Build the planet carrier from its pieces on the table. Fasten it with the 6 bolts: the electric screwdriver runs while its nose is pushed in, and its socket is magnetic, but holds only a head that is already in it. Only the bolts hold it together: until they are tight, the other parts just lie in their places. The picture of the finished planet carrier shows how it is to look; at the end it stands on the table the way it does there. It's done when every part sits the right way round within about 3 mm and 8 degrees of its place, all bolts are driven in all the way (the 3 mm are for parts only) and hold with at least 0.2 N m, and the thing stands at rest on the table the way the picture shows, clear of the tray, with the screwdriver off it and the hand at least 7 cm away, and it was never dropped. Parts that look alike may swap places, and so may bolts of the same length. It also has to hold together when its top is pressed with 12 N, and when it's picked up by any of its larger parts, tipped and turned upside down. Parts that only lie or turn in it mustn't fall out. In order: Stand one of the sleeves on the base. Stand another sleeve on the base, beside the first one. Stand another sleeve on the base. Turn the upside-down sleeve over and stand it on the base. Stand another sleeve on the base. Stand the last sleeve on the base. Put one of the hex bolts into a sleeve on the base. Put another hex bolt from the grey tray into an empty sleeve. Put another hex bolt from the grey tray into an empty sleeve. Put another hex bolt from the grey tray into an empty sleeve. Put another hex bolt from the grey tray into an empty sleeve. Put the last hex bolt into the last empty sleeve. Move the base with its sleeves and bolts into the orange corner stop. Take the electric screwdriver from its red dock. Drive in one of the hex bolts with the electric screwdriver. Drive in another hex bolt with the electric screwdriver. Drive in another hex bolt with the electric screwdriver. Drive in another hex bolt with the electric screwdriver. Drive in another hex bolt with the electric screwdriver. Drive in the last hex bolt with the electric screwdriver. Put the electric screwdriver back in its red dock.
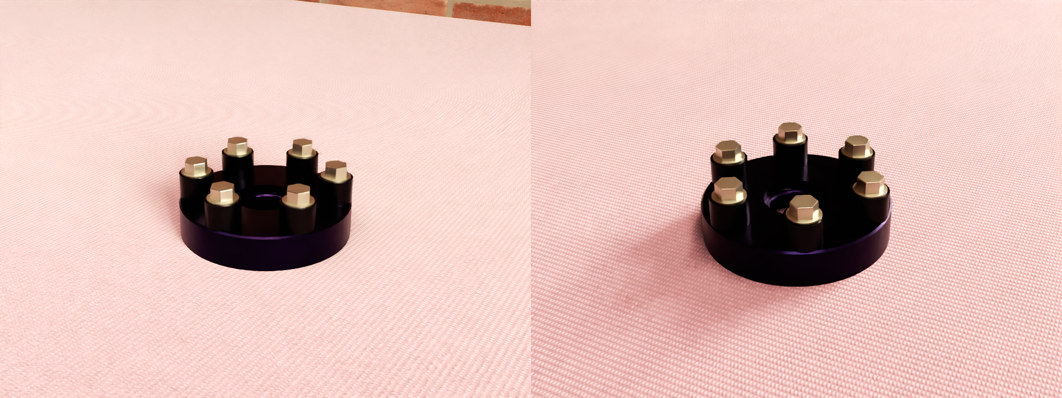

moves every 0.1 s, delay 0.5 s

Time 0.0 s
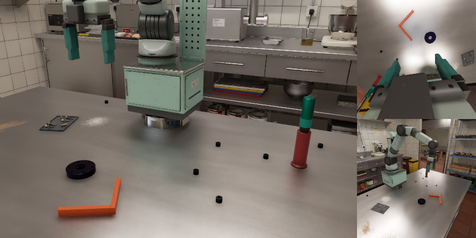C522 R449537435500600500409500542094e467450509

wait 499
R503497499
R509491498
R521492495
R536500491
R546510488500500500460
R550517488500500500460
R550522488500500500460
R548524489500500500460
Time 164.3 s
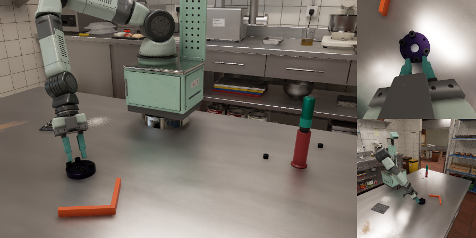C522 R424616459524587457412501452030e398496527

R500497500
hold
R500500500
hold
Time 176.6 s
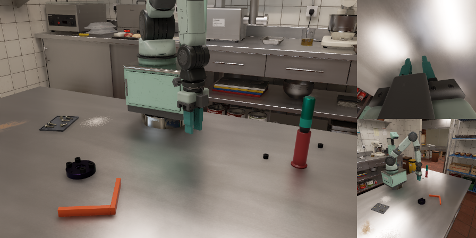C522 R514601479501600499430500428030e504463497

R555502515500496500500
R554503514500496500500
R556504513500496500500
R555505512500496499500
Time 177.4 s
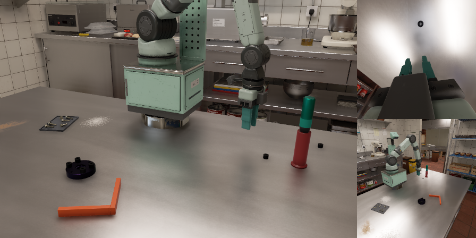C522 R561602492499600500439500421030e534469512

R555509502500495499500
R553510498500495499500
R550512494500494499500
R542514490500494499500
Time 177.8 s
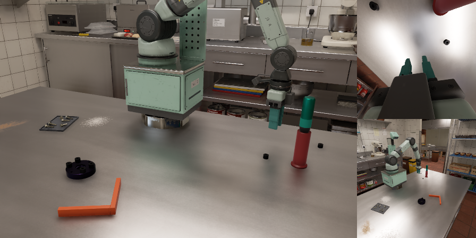C522 R585604497499600500443500418030e545478517

R530515488500494500500
R517512490500495500500
R509507494
R503502497499499499500
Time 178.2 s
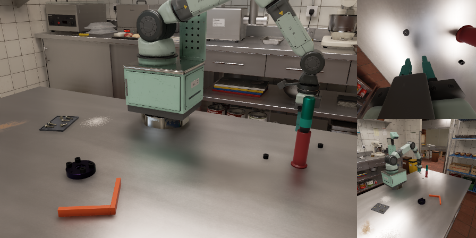C522 R608608498499600501449500414030e555492519

hold
R500500500
hold
hold
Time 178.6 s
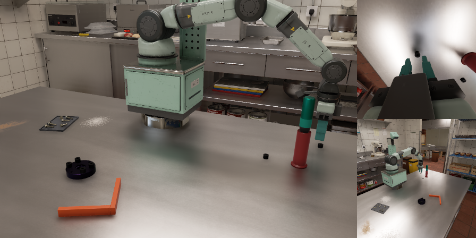C522 R621614494498600501457500410030e560508518

hold
hold
hold
hold
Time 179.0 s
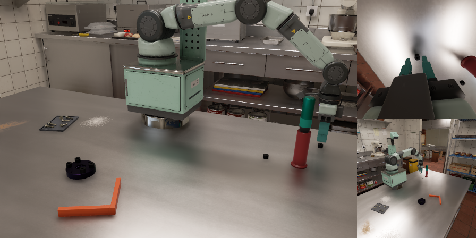C522 R622614493499600500458500409030e560509518

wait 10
R500500500500500500494
R500502500
R499506499
R499509498
R499510498
R500510499
R500508500
R500506500
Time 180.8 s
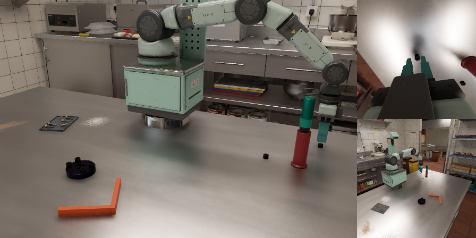C522 R622615493499600500458500409024e560509518

R500504500
R500503500
hold
R500501500
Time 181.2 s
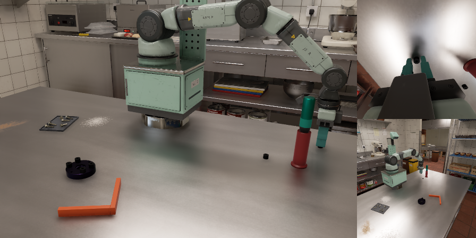C522 R621619493499600500458500409024e560512518

R500501500500500500476
hold
hold
hold
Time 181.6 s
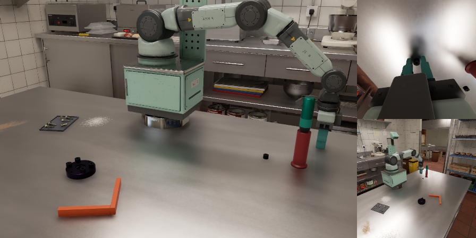C522 R621621493499600500458500409024e560514518

hold
hold
hold
hold
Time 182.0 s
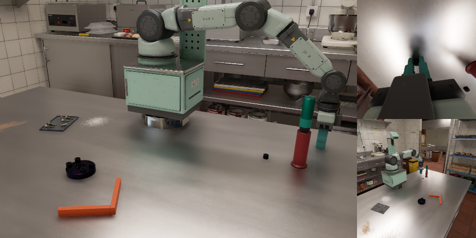C522 R621621493499600500458500409016e560514518

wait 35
R497494503
R492487506
R481481510500501500500
R466481512
R455483511501501500500
R450486507501501500500
R447488502
R446489498500501501500
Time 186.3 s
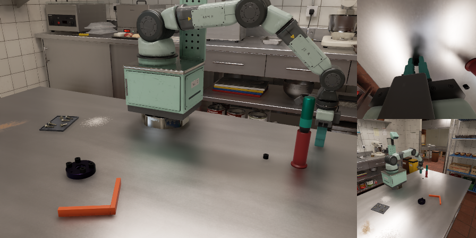C522 R620618494500600500458500409015e560510518

R446491494
R446492492500501501500
R447493491
R448494490500501500500
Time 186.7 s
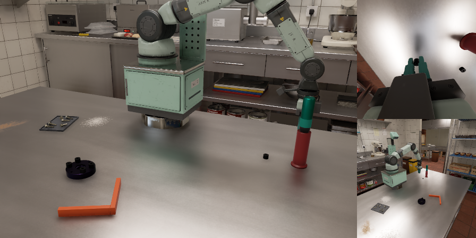C522 R603611498500600500456500410015e553491517

R448494488
R447495487
R447496486500501501500
R447497486
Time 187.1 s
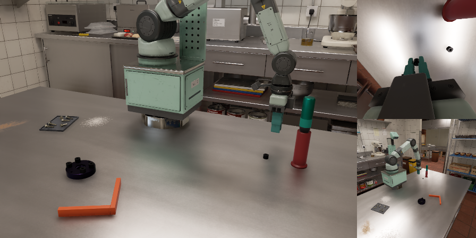C522 R580607496500600500455500411015e543478514

R448497485
R449497485500501500500
R449497485
R448498485
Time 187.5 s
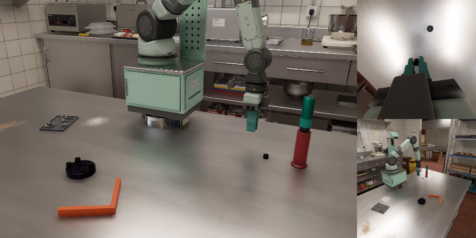C522 R558605491500600500454500411015e532471508

R448499485
R447499484
R450500485500501500500
R449500485
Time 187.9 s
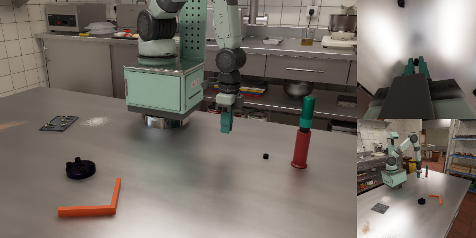C522 R536603485500600500453500412015e519467501

R448500486500501501500
R448500486
R446500485
R448500485500501500500
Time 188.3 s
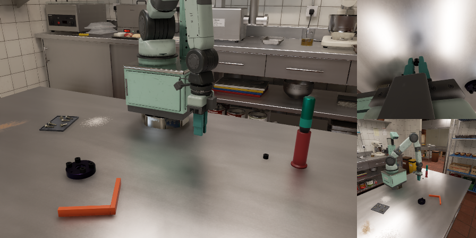C522 R514603479500600500453500412015e503465495

R447501485
R447502486500501500500
R448503487
R447503488500501500500
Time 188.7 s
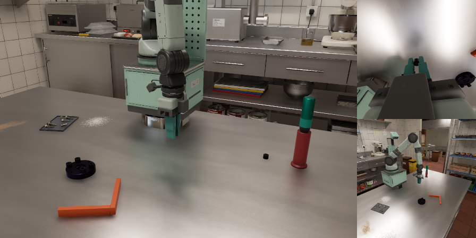C522 R492603472500600500452500413015e486465490

R448505489
R448506489500501501500
R450508490
R455509492499501500500
